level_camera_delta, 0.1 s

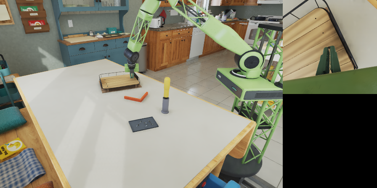R -83 556 1353, -3 93 36, 100 0 8, 6. Base. Camera 600, 0 47 89, 100 1 0

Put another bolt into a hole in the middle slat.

R500506501500500500494
